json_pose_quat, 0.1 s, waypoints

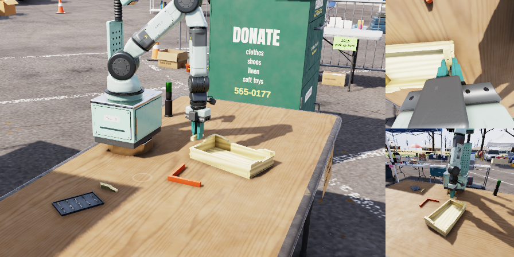R 307 35 95, 0 0 -100, -98 18 0, 13. Camera 987 -1631 770, -37 87 -34, 92 39 2
{"arm": {"position": [0.307, 0.035, 0.095], "rotation": [0.000, 0.639, -0.769, -0.001], "gripper": 0.013}}

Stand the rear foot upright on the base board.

{"arm": {"position": [0.301, 0.043, 0.082], "rotation": [0.000, 0.594, -0.804, -0.001], "gripper": 0.000}}
